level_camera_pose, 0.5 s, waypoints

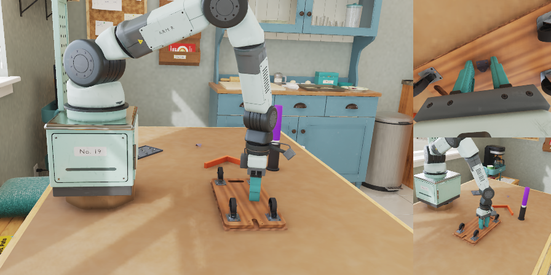R 155 426 986, 1 100 0, -15 0 -99, 34. Camera 453, 1 26 97, 100 -4 0
R539606496501600500485500401034

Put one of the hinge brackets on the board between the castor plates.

R539607496500600500485500401000
